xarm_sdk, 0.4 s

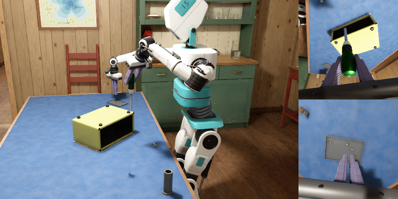R 490 -553 84, -4 -2 -100, 66 -75 -1, 8. L 446 201 390, 27 -48 -83, 87 49 0, 38. Base. Camera 600 1767 829, -15 -93 -33, -99 16 1
right.set_servo_cartesian([489.9, -553.1, 84.2, -179.3, 2.2, 41.2])
right.set_gripper_position(52)
left.set_servo_cartesian([445.9, 200.8, 390.4, -180.0, 33.7, 119.7])
left.set_gripper_position(250)
base.move(0.0, 0.0, 0.0)

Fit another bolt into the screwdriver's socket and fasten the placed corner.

right.set_servo_cartesian([475.1, -595.1, 45.0, -179.9, 2.8, 31.6])
right.set_gripper_position(59)
left.set_servo_cartesian([445.7, 201.0, 390.9, -180.0, 33.7, 119.7])
left.set_gripper_position(3)
base.move(-0.1, 0.1, 0.0)
